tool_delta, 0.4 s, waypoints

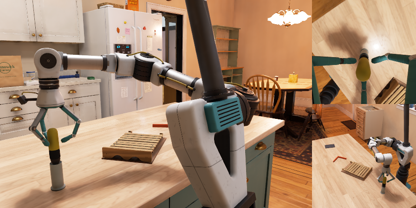R -346 305 762, -1 100 -3, 22 3 97, 47, tips 0 -30 168, 26 15 168, -26 15 168. Base. Camera 446, 0 20 98, 100 1 0

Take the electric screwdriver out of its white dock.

R500502562500500500501i500500500m500500500 B500500500
